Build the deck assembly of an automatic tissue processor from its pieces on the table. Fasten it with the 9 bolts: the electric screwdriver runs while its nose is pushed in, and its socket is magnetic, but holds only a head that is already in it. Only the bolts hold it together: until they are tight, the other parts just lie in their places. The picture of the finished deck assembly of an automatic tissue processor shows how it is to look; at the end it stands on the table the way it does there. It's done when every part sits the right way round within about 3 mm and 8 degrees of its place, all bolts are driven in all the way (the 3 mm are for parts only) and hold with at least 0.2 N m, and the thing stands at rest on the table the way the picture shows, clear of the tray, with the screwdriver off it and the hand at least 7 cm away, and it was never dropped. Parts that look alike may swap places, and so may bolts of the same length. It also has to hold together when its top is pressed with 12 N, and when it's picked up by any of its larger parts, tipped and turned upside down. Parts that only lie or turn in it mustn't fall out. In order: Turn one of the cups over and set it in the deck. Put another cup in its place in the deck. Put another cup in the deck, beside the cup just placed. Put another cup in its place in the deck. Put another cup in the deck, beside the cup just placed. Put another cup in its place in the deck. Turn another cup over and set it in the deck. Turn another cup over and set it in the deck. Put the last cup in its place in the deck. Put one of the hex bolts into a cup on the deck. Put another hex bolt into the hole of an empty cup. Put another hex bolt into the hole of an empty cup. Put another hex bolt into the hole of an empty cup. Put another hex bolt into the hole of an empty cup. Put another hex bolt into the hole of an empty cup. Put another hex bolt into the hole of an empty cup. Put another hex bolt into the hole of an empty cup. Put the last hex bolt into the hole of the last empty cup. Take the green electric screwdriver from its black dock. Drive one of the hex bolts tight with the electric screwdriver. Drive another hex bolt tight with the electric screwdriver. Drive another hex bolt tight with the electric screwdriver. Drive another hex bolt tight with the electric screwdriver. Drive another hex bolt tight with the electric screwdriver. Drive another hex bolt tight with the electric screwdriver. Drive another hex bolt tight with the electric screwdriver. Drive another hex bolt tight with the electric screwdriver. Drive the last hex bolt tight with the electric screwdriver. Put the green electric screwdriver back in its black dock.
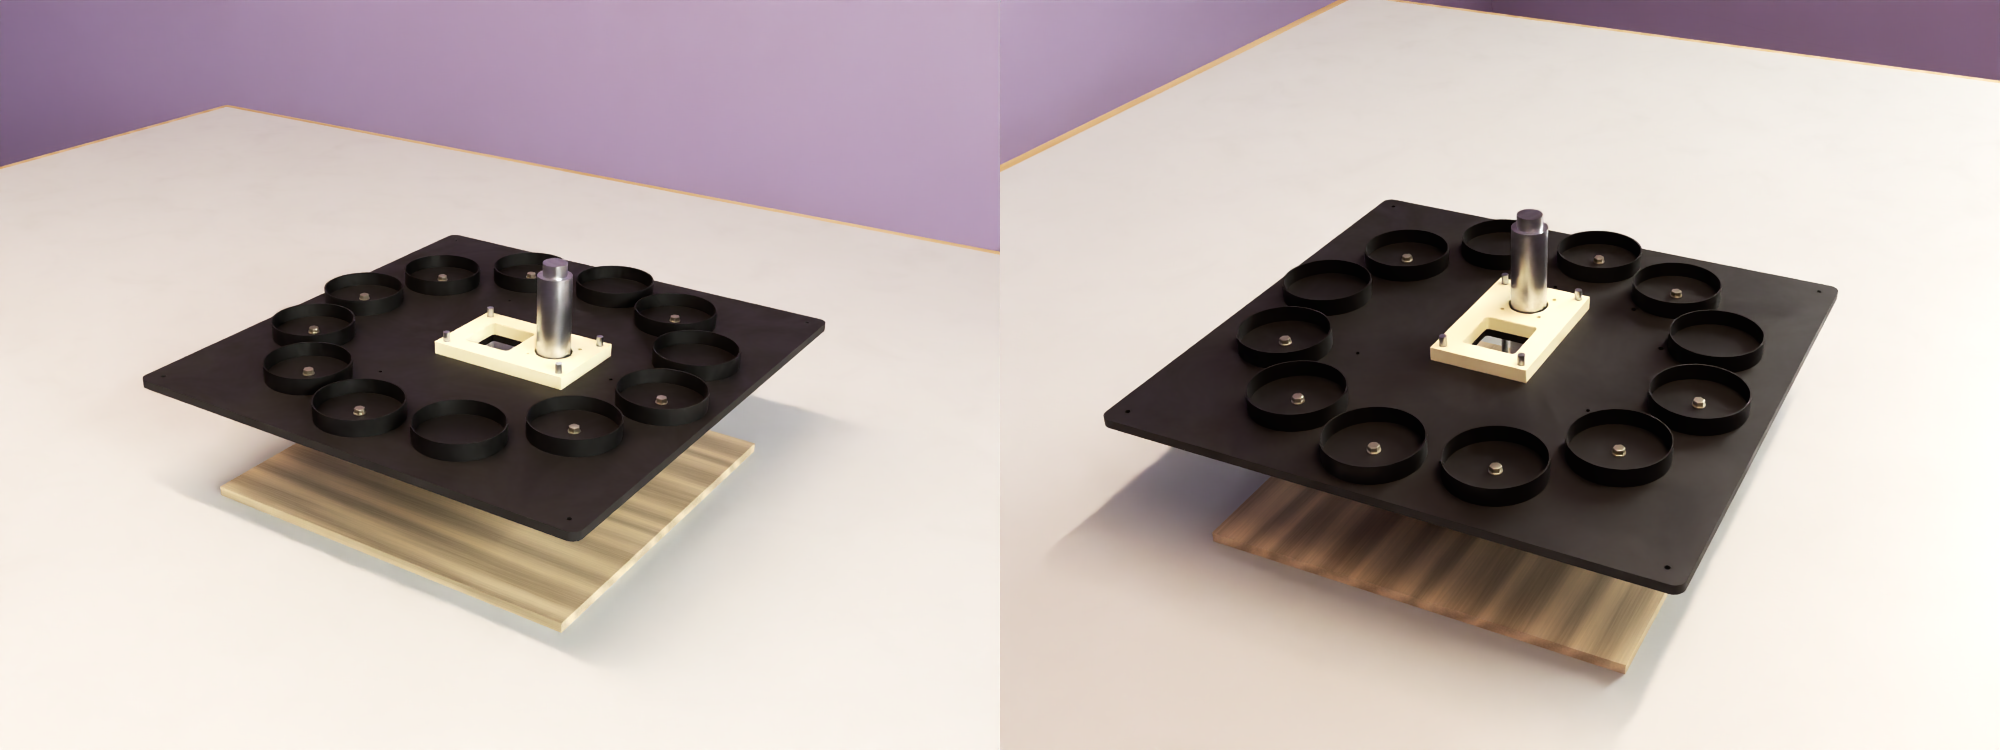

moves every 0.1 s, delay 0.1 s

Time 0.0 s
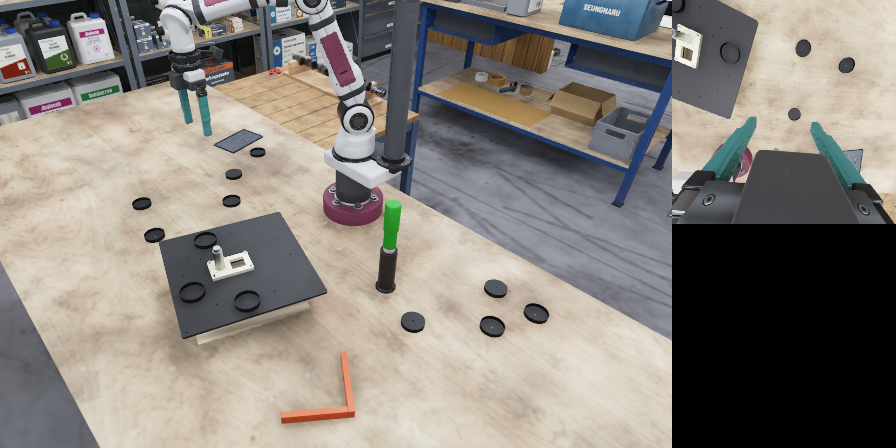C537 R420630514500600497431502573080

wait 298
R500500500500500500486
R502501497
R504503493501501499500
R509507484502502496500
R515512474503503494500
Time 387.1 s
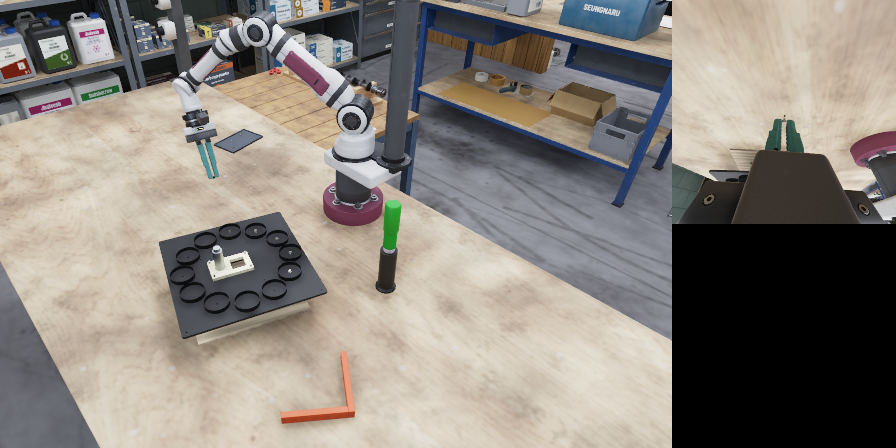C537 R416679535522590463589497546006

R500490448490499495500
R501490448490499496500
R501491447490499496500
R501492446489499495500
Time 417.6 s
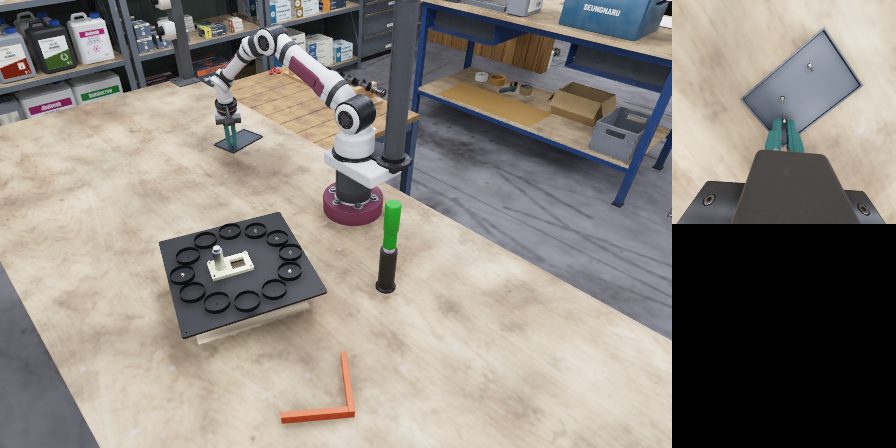C537 R413699618495598518598501519007

hold
hold
R500501500500500500497
hold
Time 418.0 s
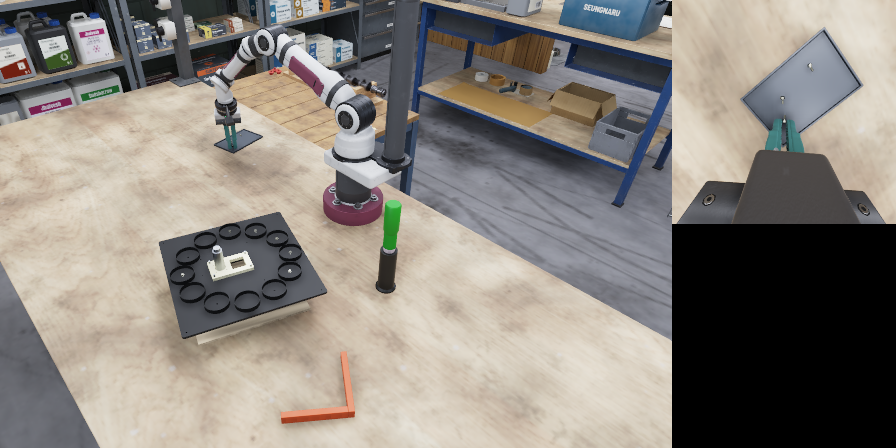C537 R413699618495598518598501519006

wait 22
R500500500
R500498499
R500493497
R500489490498499499500
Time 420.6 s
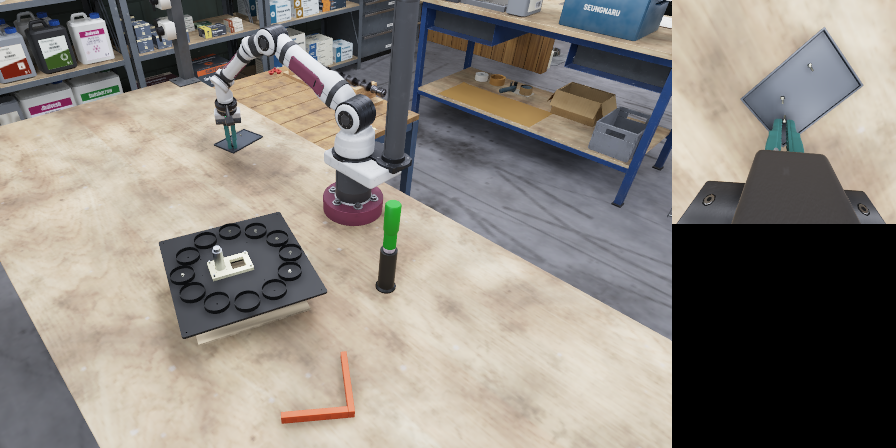C537 R413699618495598518598501519006

R500488476495498497500
R500488463492497496500
R501488454490497496500
R502489448489496495500
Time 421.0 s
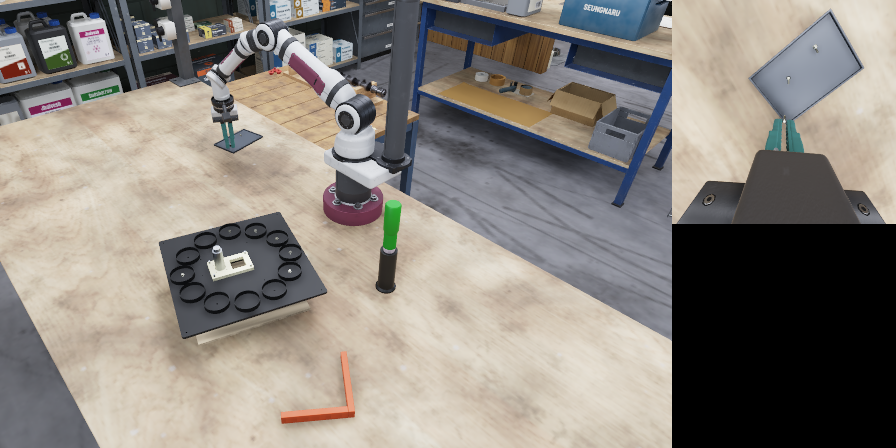C537 R413694609498599512598499522006

R502490446488496495500
R502490445488496495500
R502490445488496494500
R502490446487496494500
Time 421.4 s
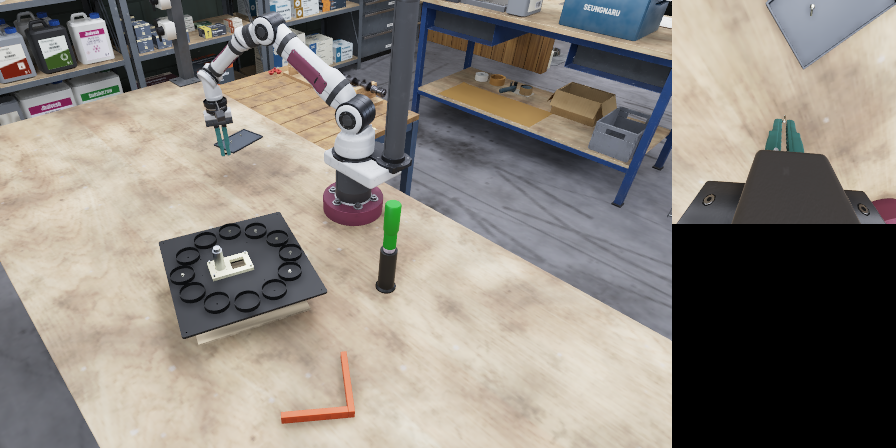C537 R414689586505600497596497528006

R501491447487496494500
R501491446487497495500
R502491446488497495500
R502490446488496494500
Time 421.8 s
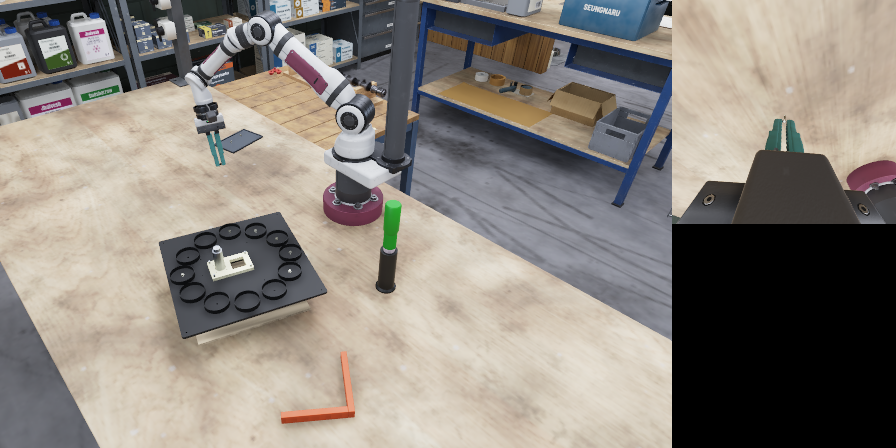C537 R414685563513597480594494534006

R502491446487496494500
R502491446487496495500
R502490445487496495500
R503489445487496495500
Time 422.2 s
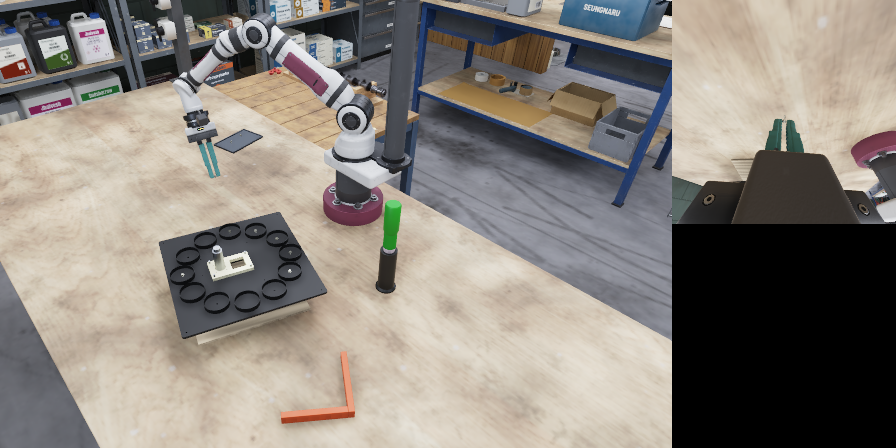C537 R416681540523591466591493541006

R502490446488497495500
R502490447488497495500
R502489447487496495500
R501489447487496495500
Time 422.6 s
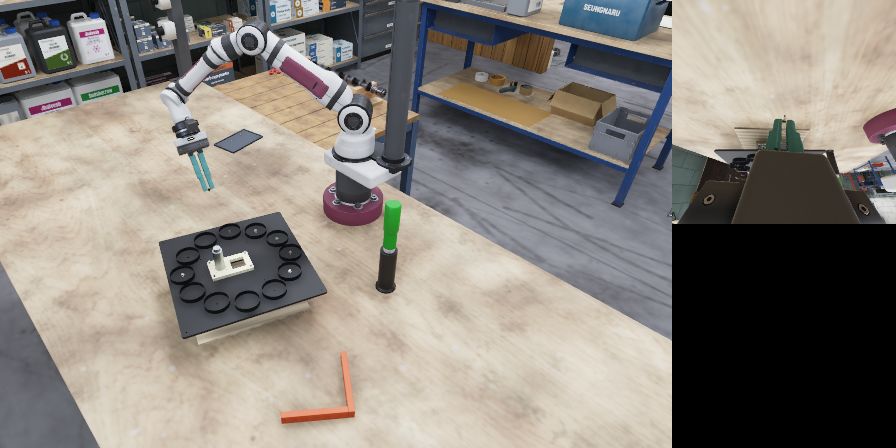C537 R417677516532582453588493547006

R501490446488497495500
R501490446488497495500
R501490447488496495500
R501490447487496495500
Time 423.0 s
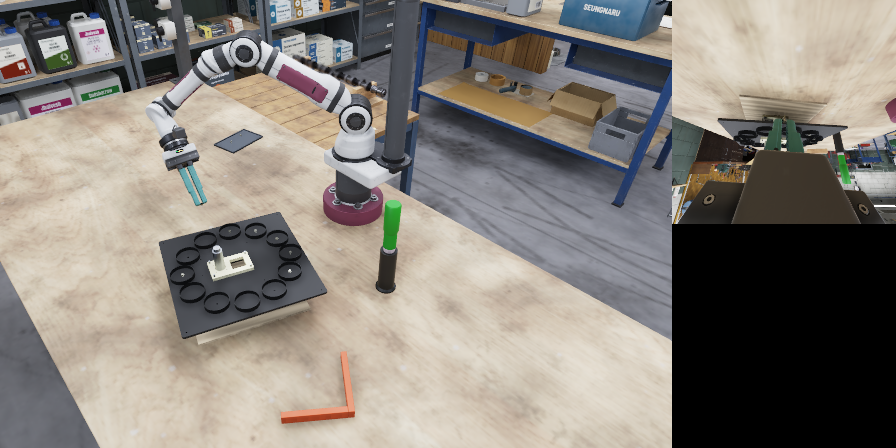C537 R418672493541571442584495553006

R500490447487497495500
R500492446488497495500
R501497446488497495500
R502503450488498495500
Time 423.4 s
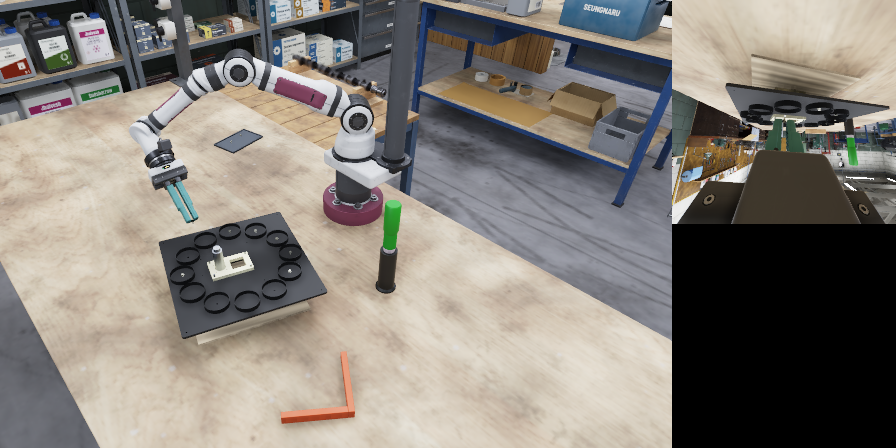C537 R418668474549558435581498559006

R501510462491499496500
R500514475494499498500
R499513487
R499509495498501500500
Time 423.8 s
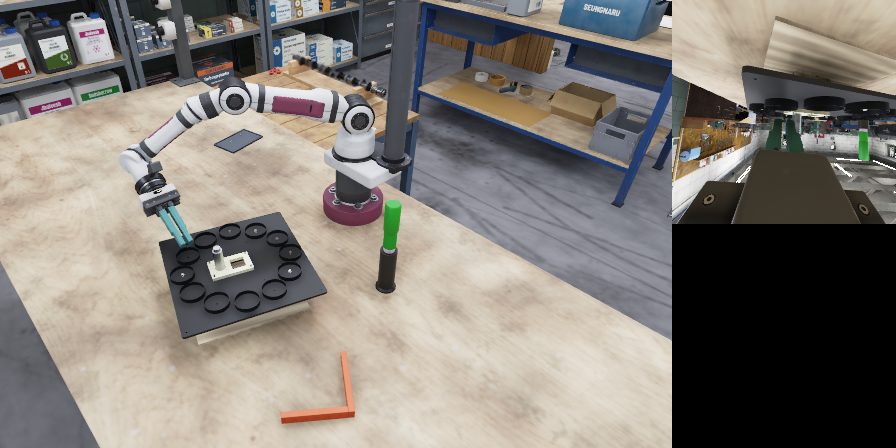C537 R419672454556545431578500563006

hold
hold
hold
hold
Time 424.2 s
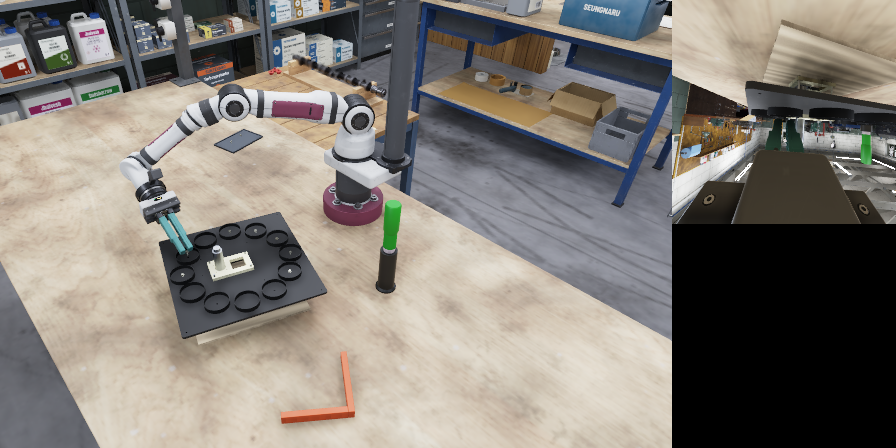C537 R419674453555544429578502562006

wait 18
R500501500499500499500
R500502500498500497500
R500502500
R499502500499500499500
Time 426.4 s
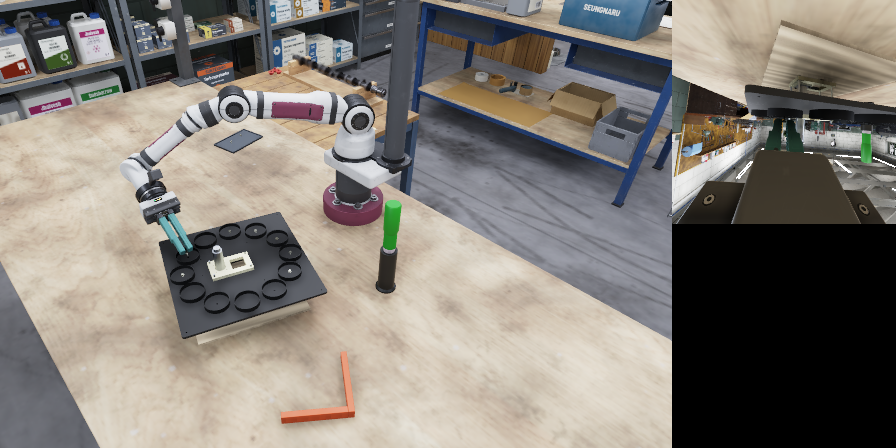C537 R419674453556542429578501562006

R500502500
R500502500
hold
hold
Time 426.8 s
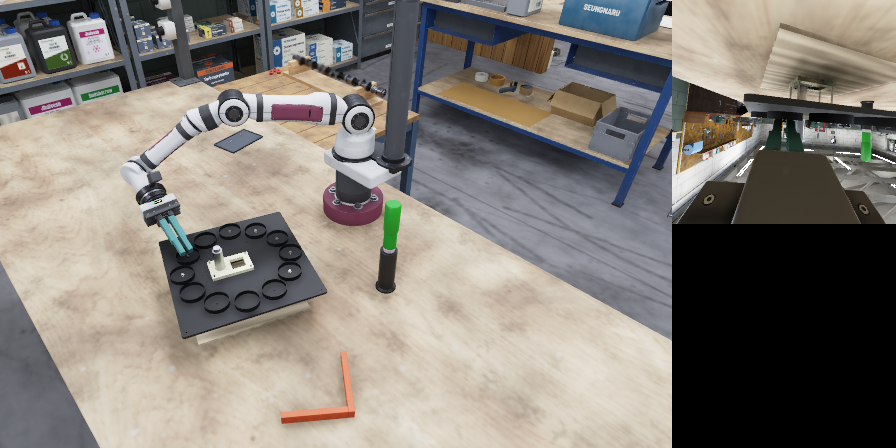C537 R419675453557541428578500562006

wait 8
R500500500501500501500
R501500500501500502500
R501501500501500502500
hold
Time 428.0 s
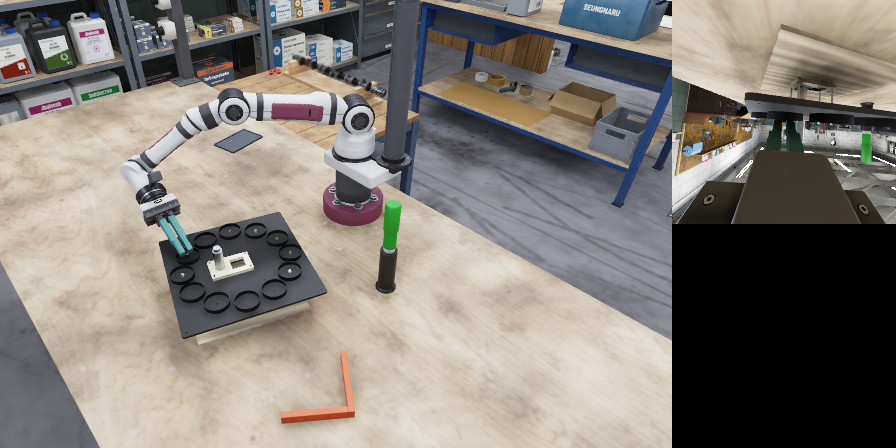C537 R419675453556542429578501562006

R500501500
R500501500
R500501500
hold
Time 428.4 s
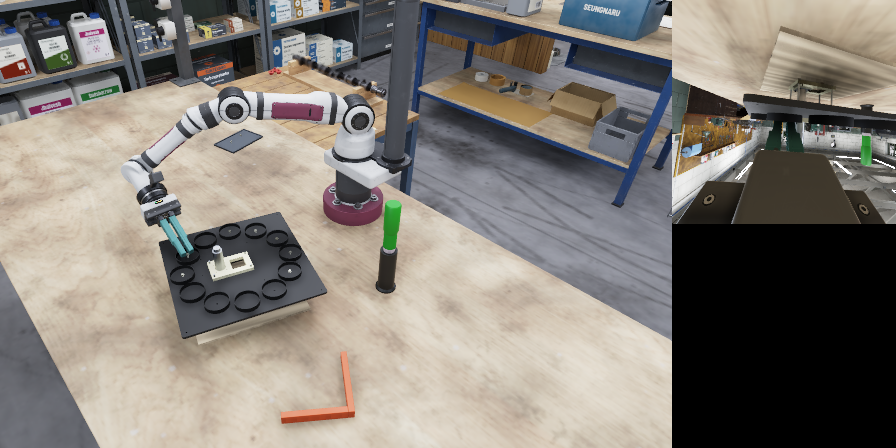C537 R419676453556543429578502562006

R500501500501500499500
R499501500502500496500
R499501500501500495500
hold
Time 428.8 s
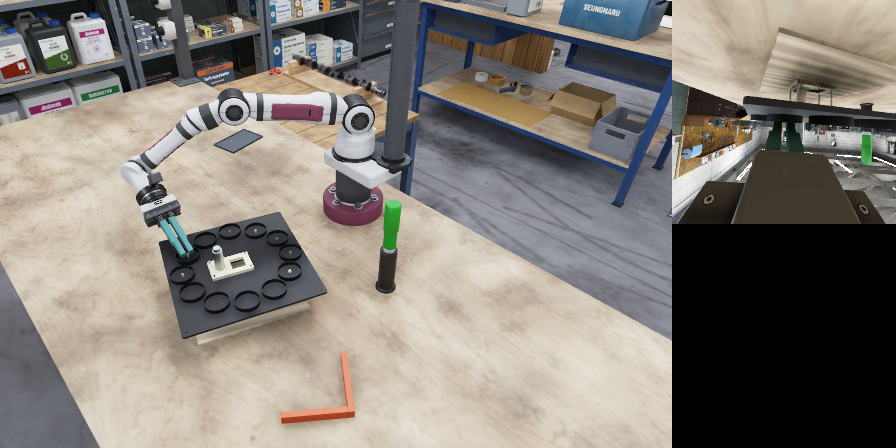C537 R419676453556543429578500562006

R500501500
R500502500
R500502500
hold
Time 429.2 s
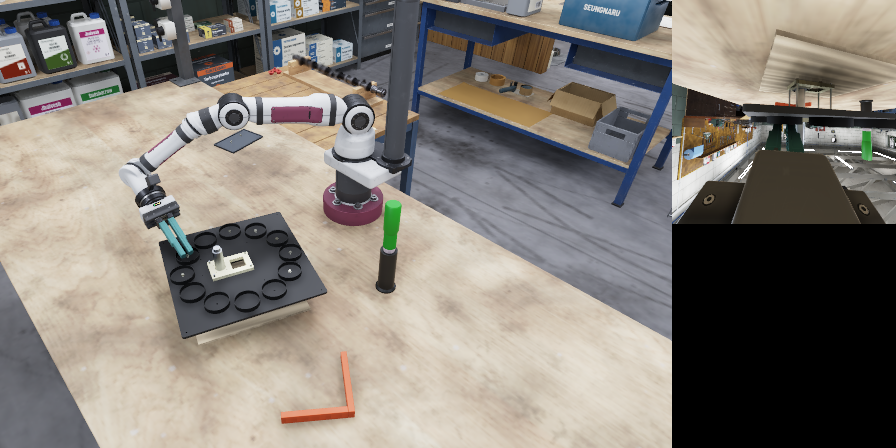C537 R419677453558541430578497562006

hold
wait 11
R500501500501500500506
R500500500
hold
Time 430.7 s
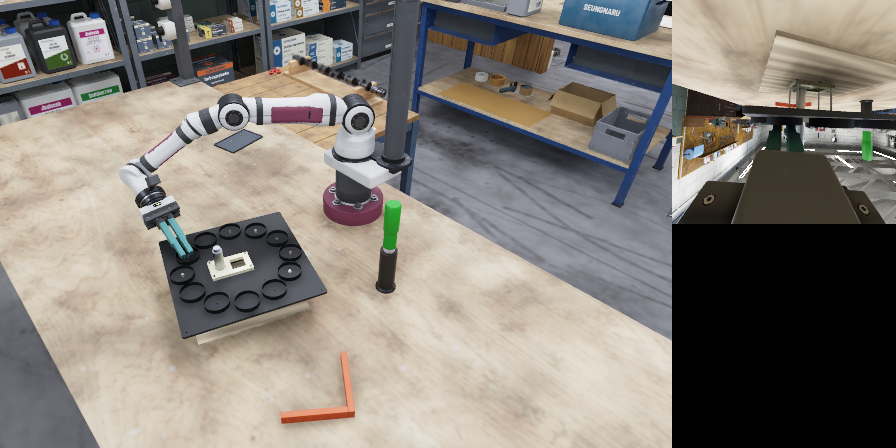C537 R419677453558541430578497562007

hold
hold
hold
hold
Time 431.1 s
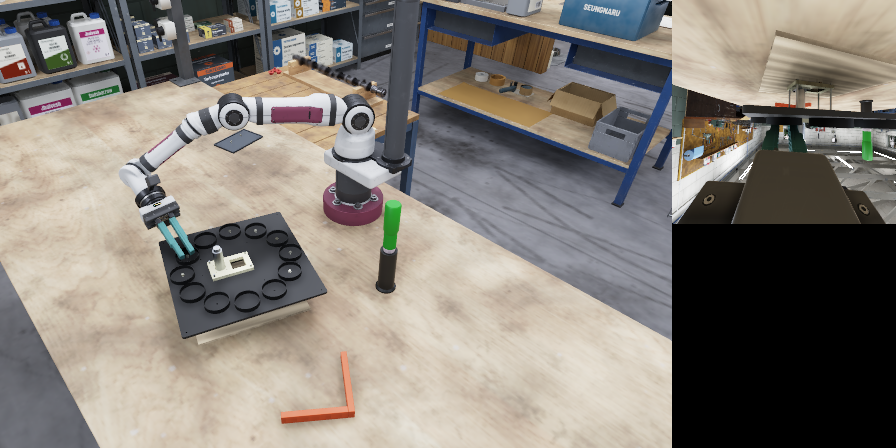C537 R419677453558542430578496562012

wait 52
R500499500
R500498500
R500495501
R500491502
R500487507501503499508
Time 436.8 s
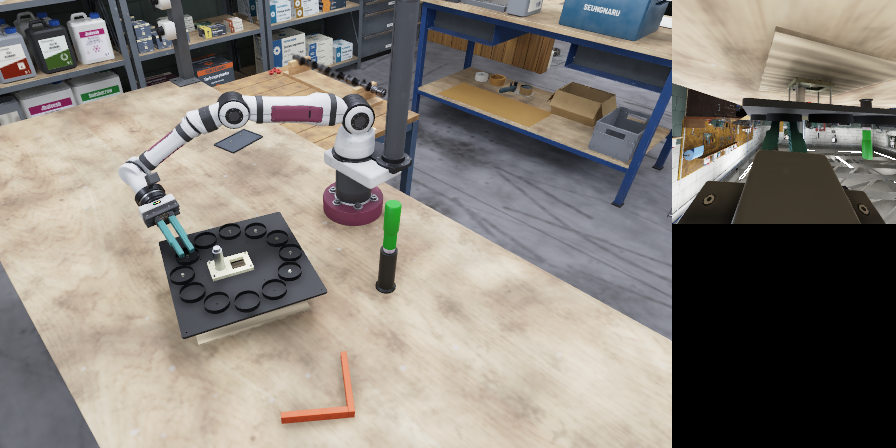C537 R419675453558542430578496562012

R499485515502506498500
R499487524504509497500
R500492533506512496500
R501498538506515494500
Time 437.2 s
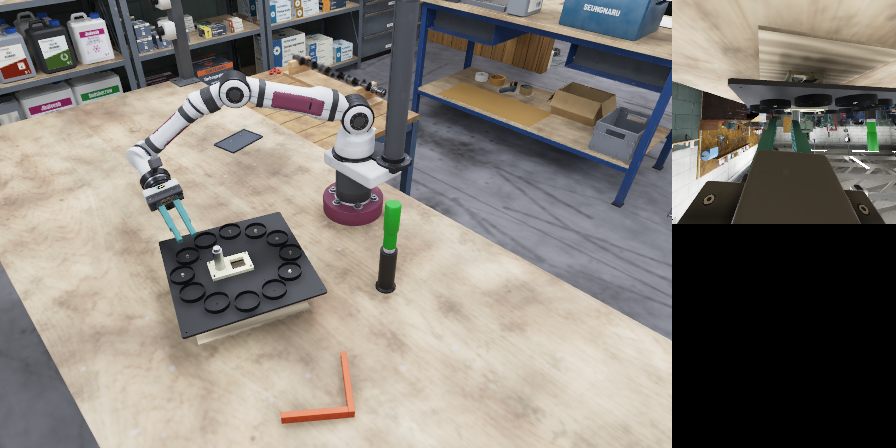C537 R418670461551543425585491552020

R501503541506516494500
R500505543507515494500
R499506545508515493500
R499507545508516493500
